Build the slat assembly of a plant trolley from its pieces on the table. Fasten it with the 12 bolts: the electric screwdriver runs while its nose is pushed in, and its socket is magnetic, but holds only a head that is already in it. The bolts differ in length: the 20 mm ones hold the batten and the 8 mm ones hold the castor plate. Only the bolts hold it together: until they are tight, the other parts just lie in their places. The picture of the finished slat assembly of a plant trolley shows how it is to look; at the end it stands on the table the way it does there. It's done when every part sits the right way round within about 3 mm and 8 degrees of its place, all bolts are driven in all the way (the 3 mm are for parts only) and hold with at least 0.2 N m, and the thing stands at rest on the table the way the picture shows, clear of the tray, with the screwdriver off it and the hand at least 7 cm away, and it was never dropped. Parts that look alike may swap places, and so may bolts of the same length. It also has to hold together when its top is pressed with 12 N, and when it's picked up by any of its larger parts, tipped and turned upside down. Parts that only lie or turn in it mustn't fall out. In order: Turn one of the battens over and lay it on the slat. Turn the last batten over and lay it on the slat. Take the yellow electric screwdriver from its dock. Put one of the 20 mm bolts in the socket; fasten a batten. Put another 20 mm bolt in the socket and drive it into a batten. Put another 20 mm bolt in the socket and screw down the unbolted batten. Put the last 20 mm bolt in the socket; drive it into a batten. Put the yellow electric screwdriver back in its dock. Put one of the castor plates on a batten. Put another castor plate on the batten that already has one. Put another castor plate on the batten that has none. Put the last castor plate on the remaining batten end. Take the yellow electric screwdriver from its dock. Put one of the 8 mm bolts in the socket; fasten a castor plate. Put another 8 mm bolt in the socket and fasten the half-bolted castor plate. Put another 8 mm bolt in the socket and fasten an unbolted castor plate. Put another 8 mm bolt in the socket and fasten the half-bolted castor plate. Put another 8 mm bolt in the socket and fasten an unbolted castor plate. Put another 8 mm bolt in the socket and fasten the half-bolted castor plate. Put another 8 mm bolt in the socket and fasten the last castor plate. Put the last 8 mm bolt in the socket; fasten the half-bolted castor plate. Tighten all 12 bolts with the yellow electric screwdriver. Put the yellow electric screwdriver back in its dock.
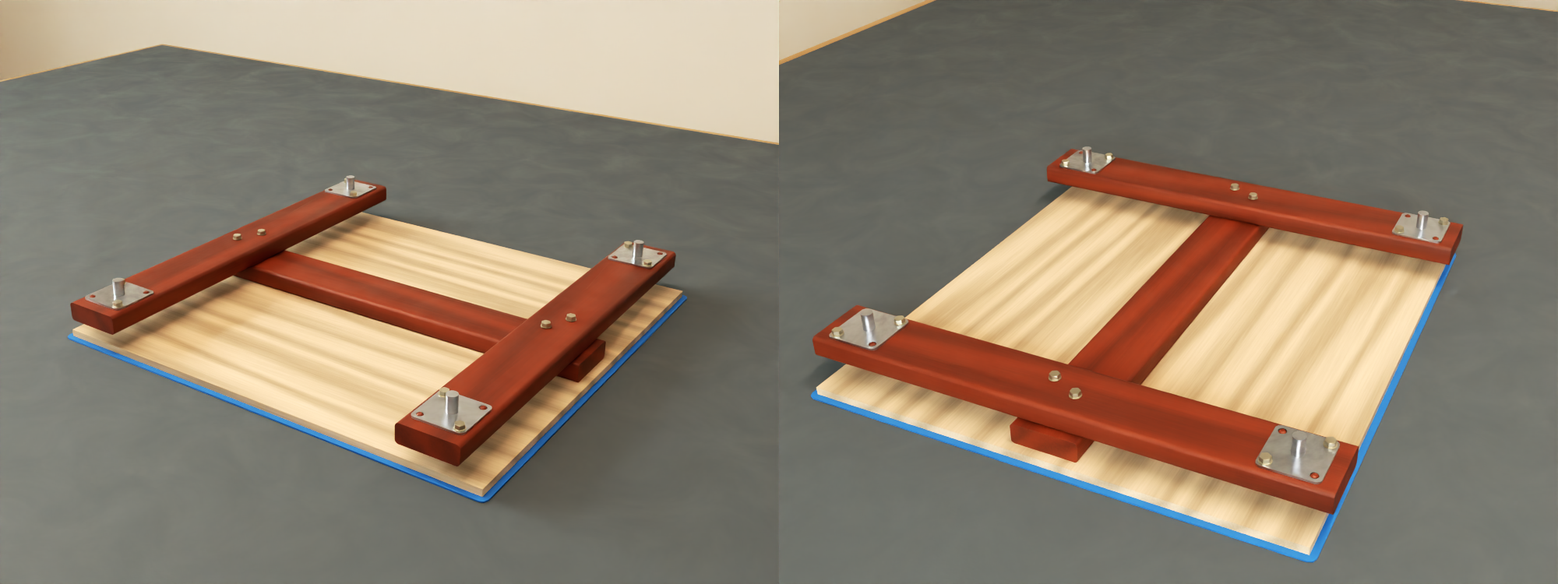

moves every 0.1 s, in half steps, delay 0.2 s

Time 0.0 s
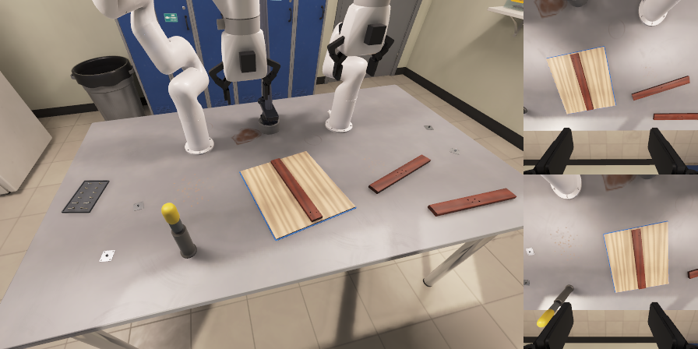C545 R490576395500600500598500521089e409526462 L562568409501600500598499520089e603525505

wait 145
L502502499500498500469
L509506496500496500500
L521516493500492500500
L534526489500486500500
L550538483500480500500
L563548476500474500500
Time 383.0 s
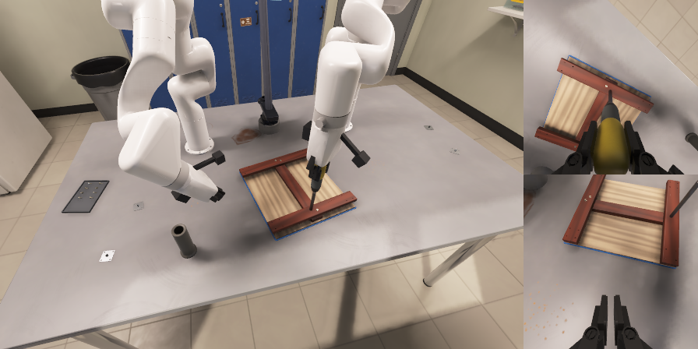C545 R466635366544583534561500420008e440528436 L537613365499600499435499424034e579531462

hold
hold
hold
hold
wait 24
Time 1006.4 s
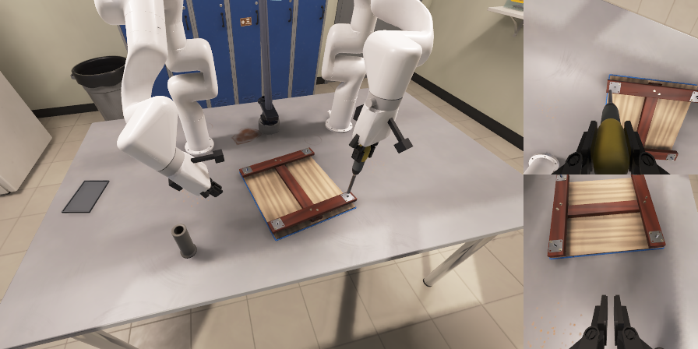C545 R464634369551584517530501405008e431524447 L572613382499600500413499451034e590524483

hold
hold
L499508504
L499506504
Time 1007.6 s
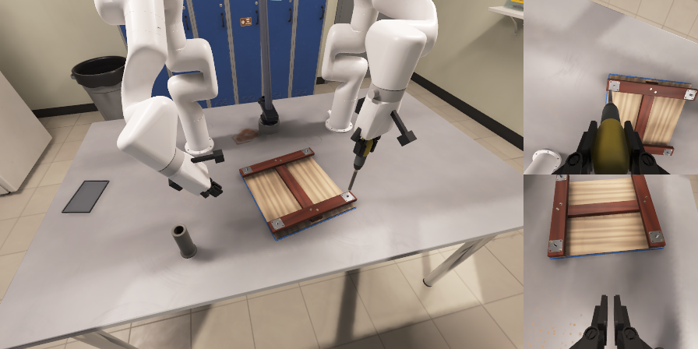C545 R464634369551584517530501405008e431524447 L572606382499600499413499451034e590524485

L448460471
L439476465
L434494461
L433518463
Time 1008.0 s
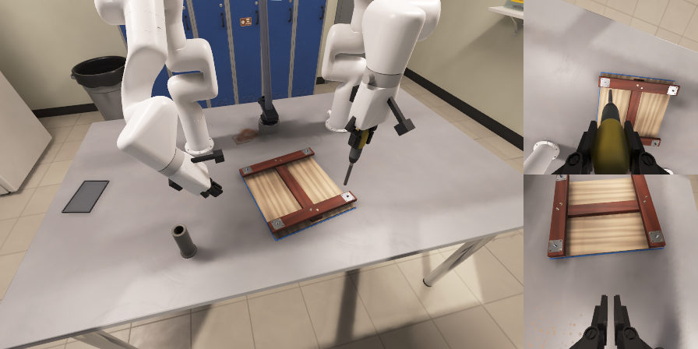C545 R464634369551584517530501405008e431524447 L563596377499600500413499451034e588524480

L437534464
L448544471
L459546476
L478540483
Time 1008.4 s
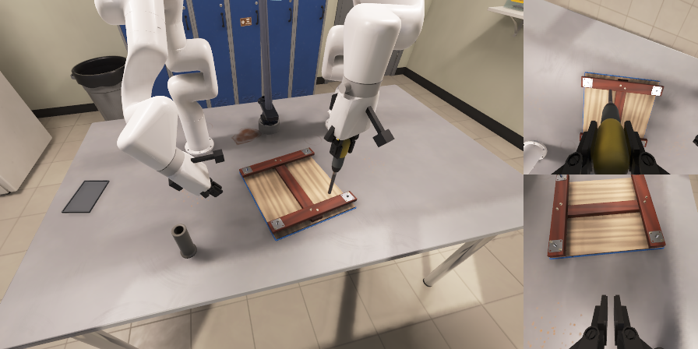C545 R464634369551584517530501405008e431524447 L549599369499600500413499451034e584528469

L486534492
L494524498
L498514499
L502508501
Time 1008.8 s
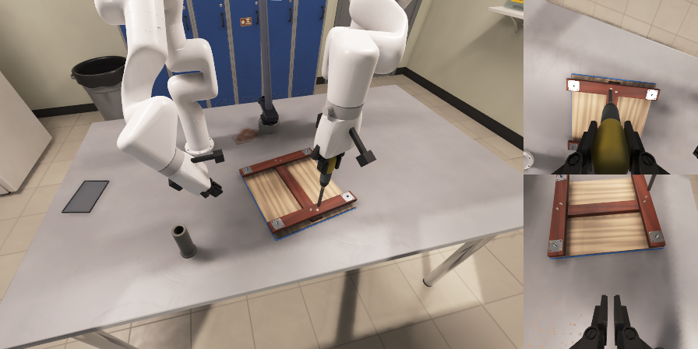C545 R464634369551584517530501405008e431524447 L543609365499600500413499451034e581530463

L502502499
hold
L500498500
hold
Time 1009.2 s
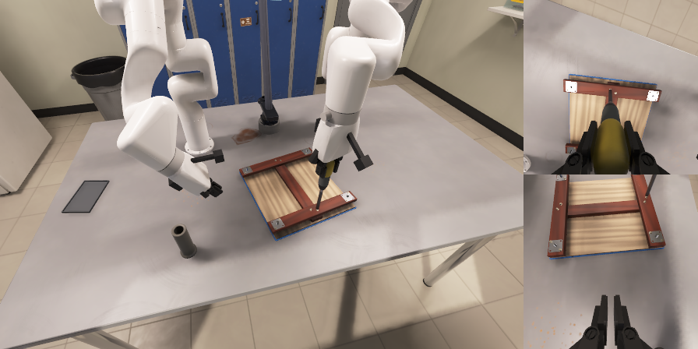C545 R464634369551584517530501405008e431524447 L543611365499600499413499451034e581531463

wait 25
L498500499
L498502499
L500504500
L500502500
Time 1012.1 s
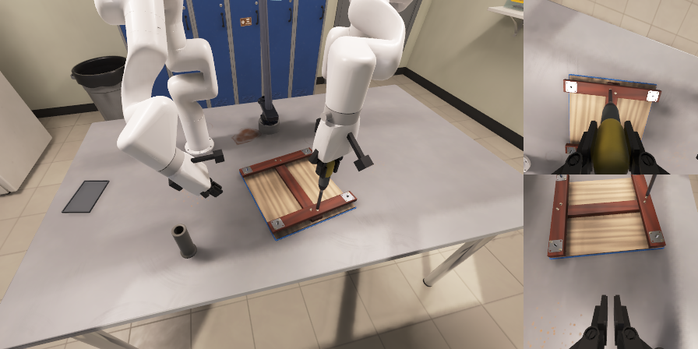C545 R464634369551584517530501405008e431524447 L543611365499600499413499451034e581531463

hold
L498500499
L500500500
L502500499
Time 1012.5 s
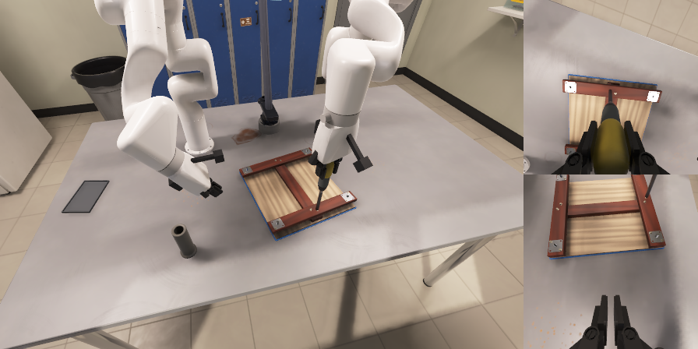C545 R464634369551584517530501405008e431524447 L542612365499600500413499451034e581531463

L504500501
hold
L501500502
L499500502
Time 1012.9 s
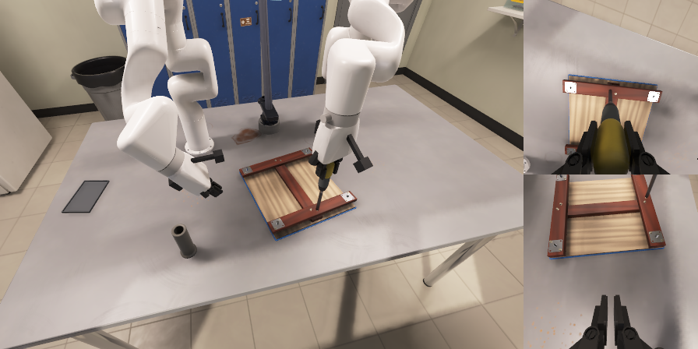C545 R464634369551584517530501405008e431524447 L543612365499600500413499451034e581531463

L498500499
L499500498
hold
L502500501
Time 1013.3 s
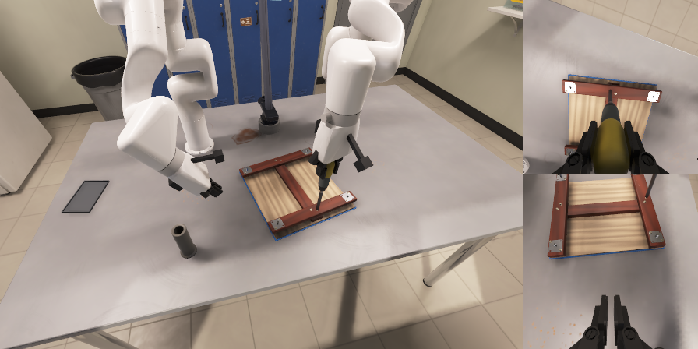C545 R464634369551584517530501405008e431524447 L543612365499600499413498451034e581531463

hold
L501504502
L499508504
L499514504
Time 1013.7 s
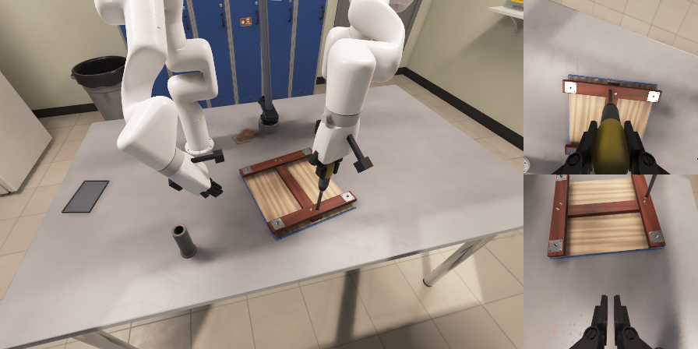C545 R464634369551584517530501405008e431524447 L543612365499600499413498451034e581531463

L499516502
L500512500
L499516502
L499512502
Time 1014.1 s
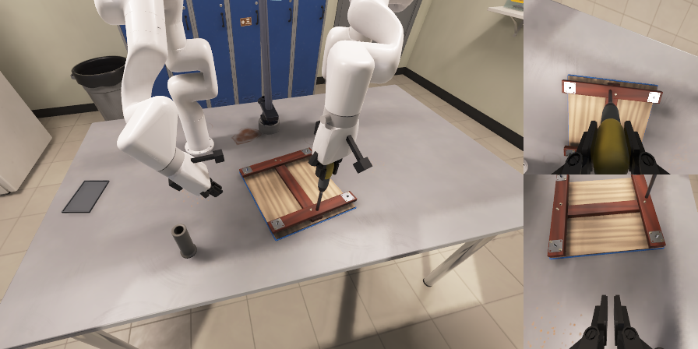C545 R464634369551584517530501405008e431524447 L543613365499600499413498450034e581531463

hold
hold
hold
hold
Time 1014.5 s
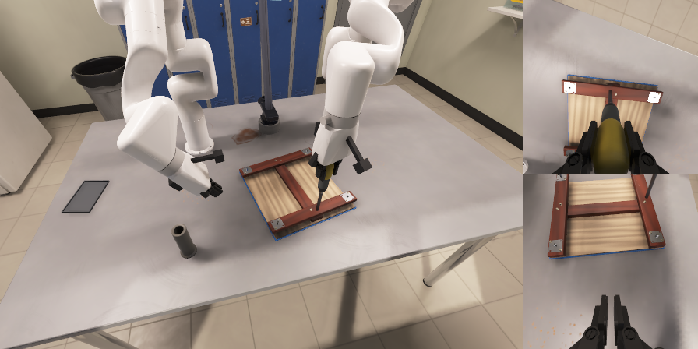C545 R464634369551584517530501405008e431524447 L543613365499600499413499451034e581531463

hold
hold
hold
hold
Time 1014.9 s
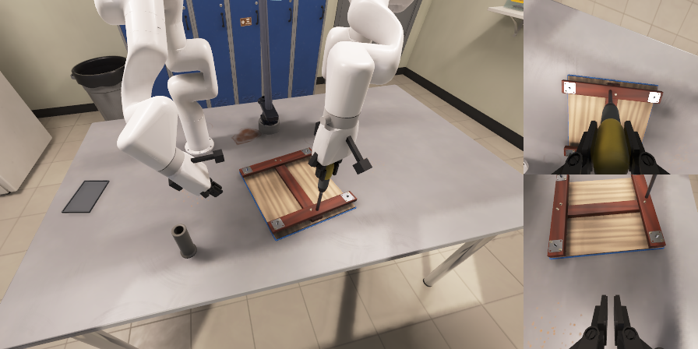C545 R464634369551584517530501405008e431524447 L543613365499600499413499451034e581531463

hold
hold
hold
hold
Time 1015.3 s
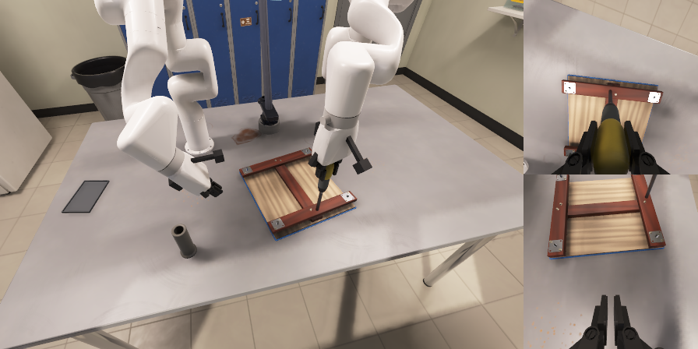C545 R464634369551584517530501405008e431524447 L543613365499600499413499451034e581531463

hold
hold
hold
hold
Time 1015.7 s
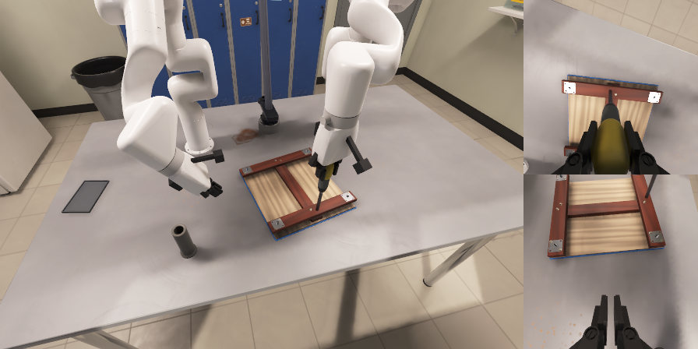C545 R464634369551584517530501405008e431524447 L543613365499600499413499451034e581531463

L499508502
L500502500
L500496500
L501490498
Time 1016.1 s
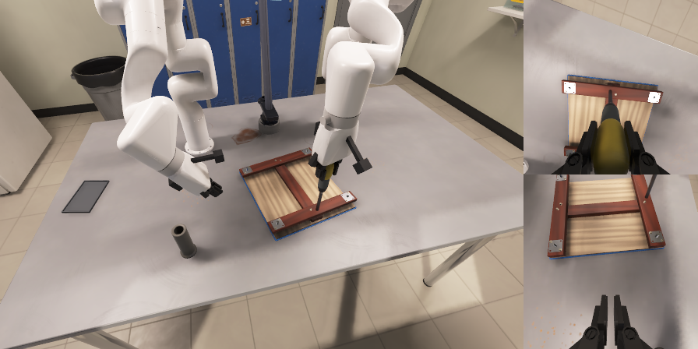C545 R464634369551584517530501405008e431524447 L543613365499600499413499451034e581531463

L499484498
L495478496
L488474499
L481488503
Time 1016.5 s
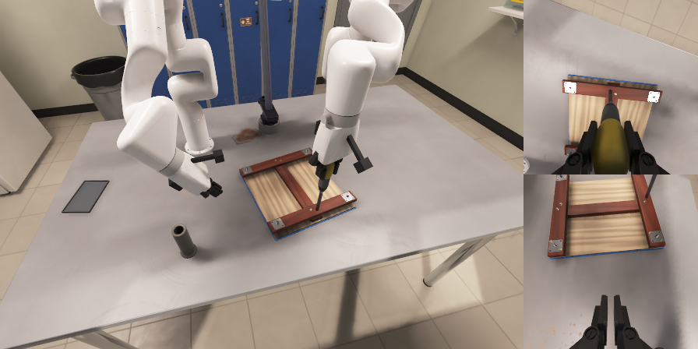C545 R464634369551584517530501405008e431524447 L543612365499600500413499451034e581531463

L476500504
L478506504
L489508501
L498508499
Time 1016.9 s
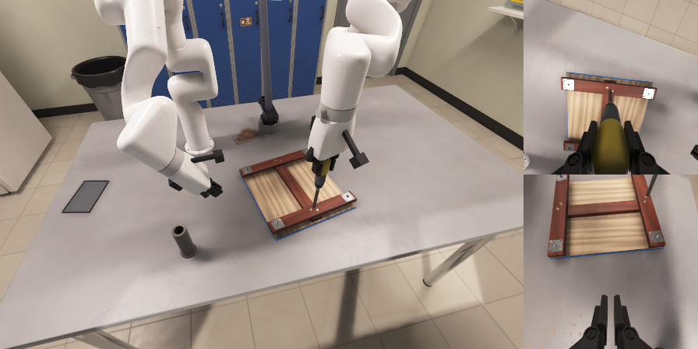C545 R464634369551584517530501405008e431524447 L539609365499600500413499451034e580531462

hold
hold
hold
hold
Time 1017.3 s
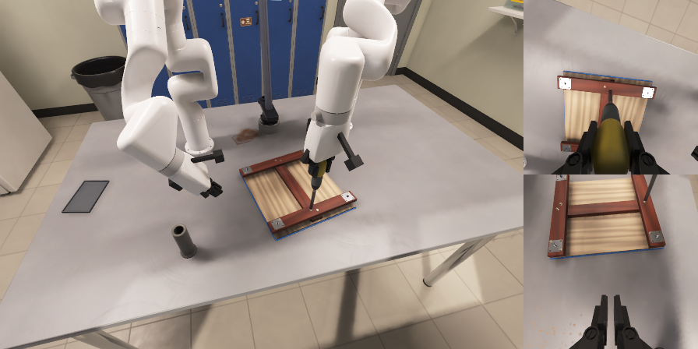C545 R464634369551584517530501405008e431524447 L538611365499600500413499451034e580531462

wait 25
L500500500
L502504501
L502504501
L500504500
hold
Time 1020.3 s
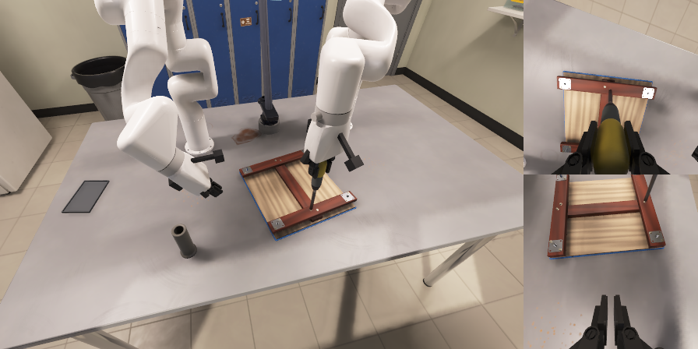C545 R464634369551584517530501405008e431524447 L538612365499600500413499451034e580531462

L498500499
hold
L500500500
L502500501
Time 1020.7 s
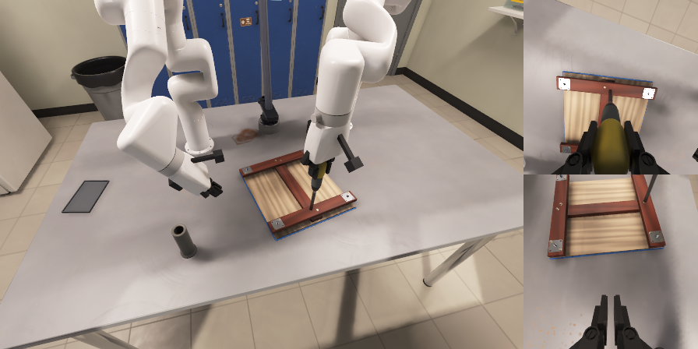C545 R464634369551584517530501405008e431524447 L538612365499600500413499451034e580531462

L501498502
hold
L498496501
L498496499
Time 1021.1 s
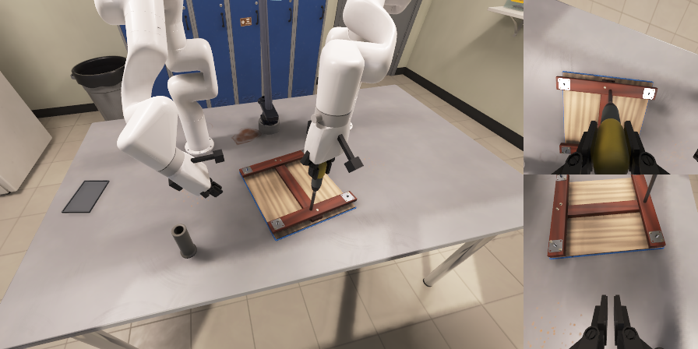C545 R464634369551584517530501405008e431524447 L538612365499600499413498451034e580531462

L499496498
L501496496
L504496499
L504498501
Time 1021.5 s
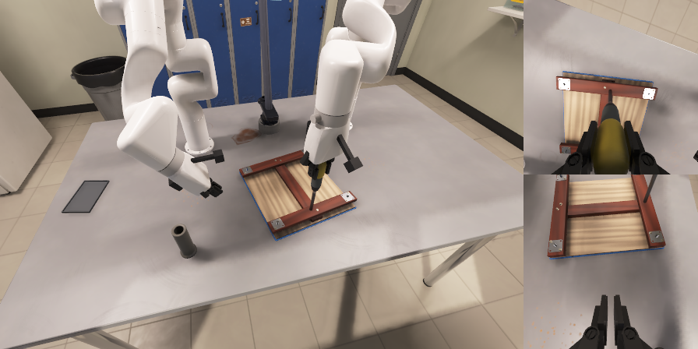C545 R464634369551584517530501405008e431524447 L538613365499600500413499451034e579531462

L503500503
L501504502
L501510502
L499514502
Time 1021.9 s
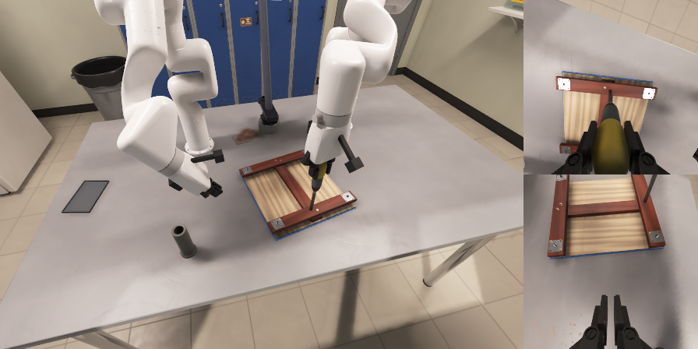C545 R464634369551584517530501405008e431524447 L538613365498600499413498451034e580531462

L499516502
hold
L501514502
hold
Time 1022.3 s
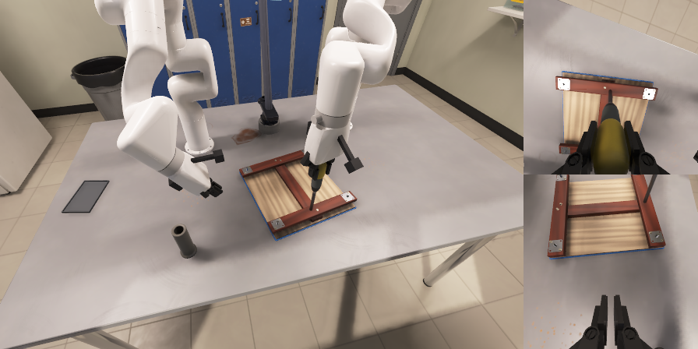C545 R464634369551584517530501405008e431524447 L538613365499600499413498450034e580531462

hold
hold
hold
hold
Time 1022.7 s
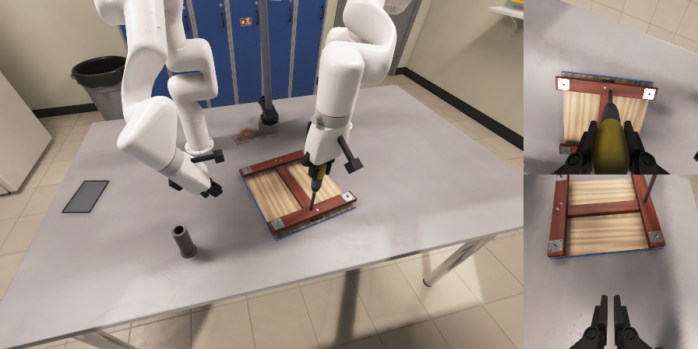C545 R464634369551584517530501405008e431524447 L538613365498600499413498451034e580531462

hold
hold
hold
hold
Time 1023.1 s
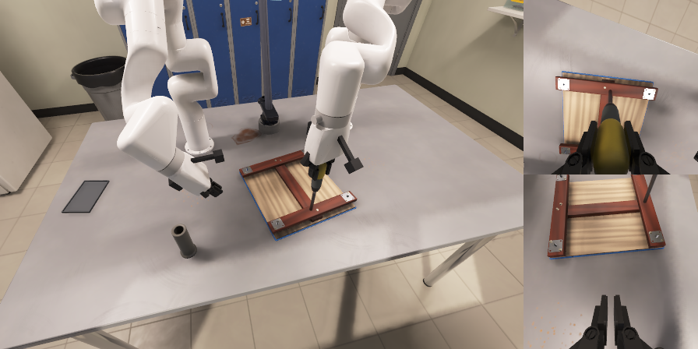C545 R464634369551584517530501405008e431524447 L538613365498600499413498451034e580531462

hold
hold
hold
hold
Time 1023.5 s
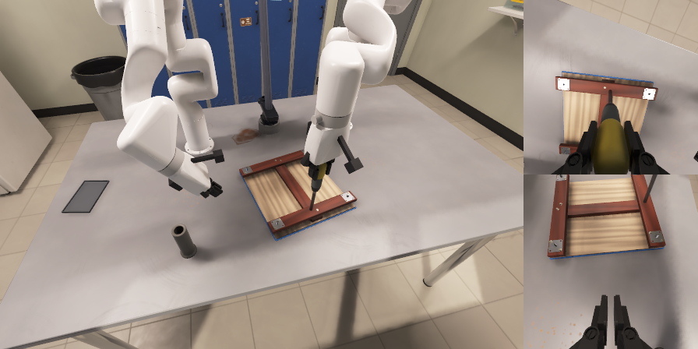C545 R464634369551584517530501405008e431524447 L538613365498600499413498451034e580531462

hold
hold
hold
hold
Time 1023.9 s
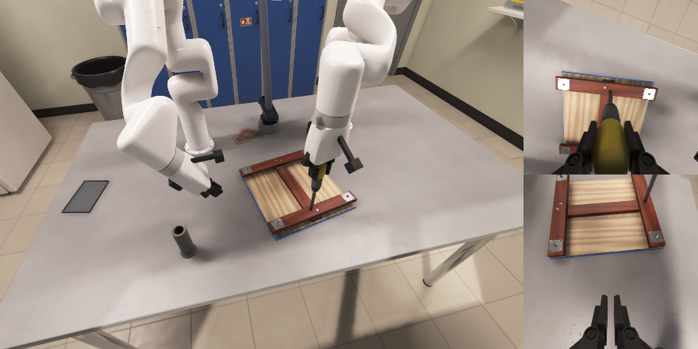C545 R464634369551584517530501405008e431524447 L538613365498600499413498451034e580531462

L499510502
L499508502
L499506502
L501502502
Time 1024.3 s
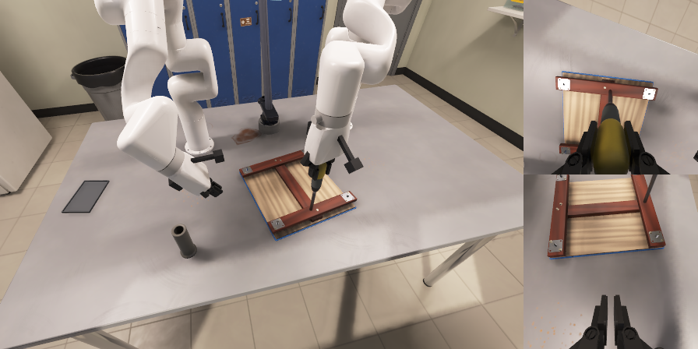C545 R464634369551584517530501405008e431524447 L538613365499600499413498451034e580531462

L500494500
L498484499
L496468499
L492454498
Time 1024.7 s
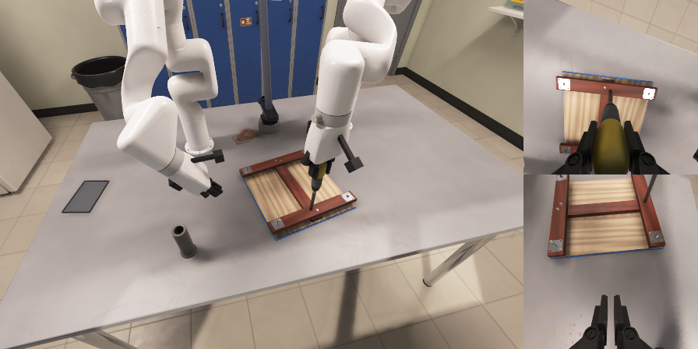C545 R464634369551584517530501405008e431524447 L538612365499600499413498451034e580531462

L483460493
L468470489
L448476484
L433486480
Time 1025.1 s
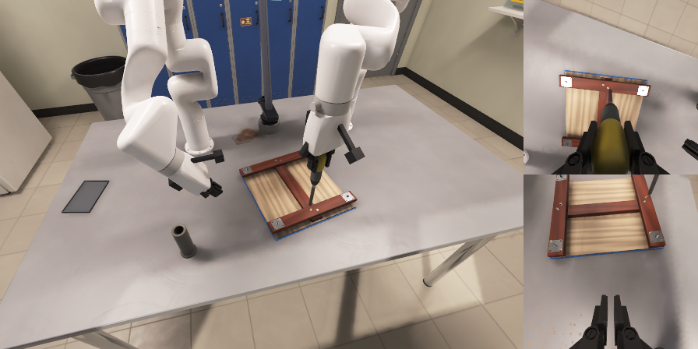C545 R464634369551584517530501405008e431524447 L535604364499600499413499451034e579531462

L428502476
L426512475e457540461
L437518479
L454522485
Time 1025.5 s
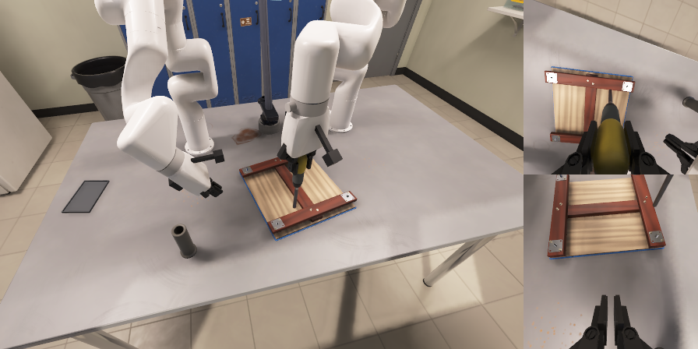C545 R464634369551584517530501405008e431524447 L521603359499600500413499451034e574537454

L476524489
L485522496
L495518496
L500512500
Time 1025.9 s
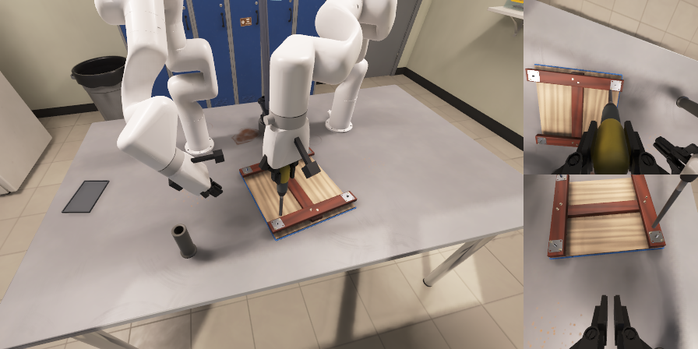C545 R464634369551584517530501405008e431524447 L512608357499600500413499451034e567544449

L502506501
hold
hold
hold
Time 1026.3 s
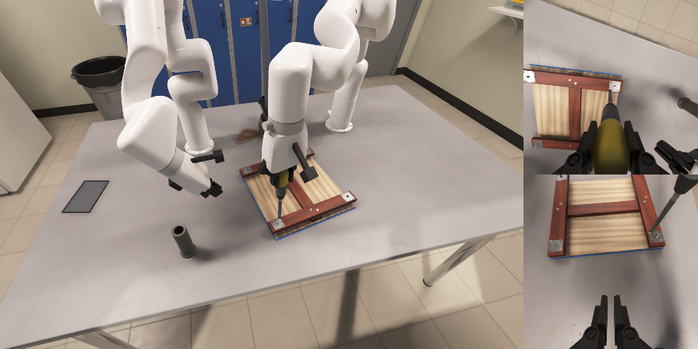C545 R464634369551584517530501405008e431524447 L512611357499600499413499451034e567544448

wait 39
L500500500
hold
L500500500
L500502500
L500504500
L498504499
hold
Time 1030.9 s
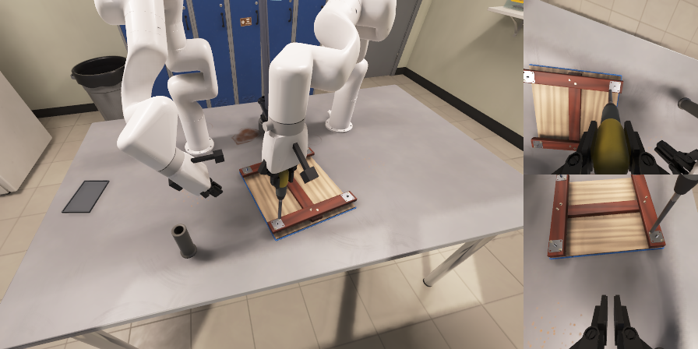C545 R464634369551584517530501405008e431524447 L512611357499600499413499451034e567544448

L498500499
hold
L502500499
hold
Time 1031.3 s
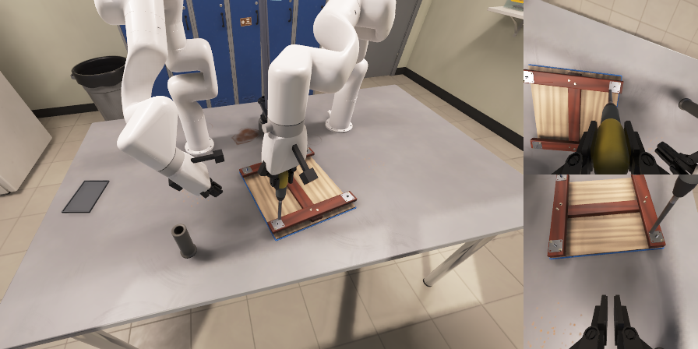C545 R464634369551584517530501405008e431524447 L512612356499600499413499451034e567544448

L504500501
L501500504
L499500504
L498500501
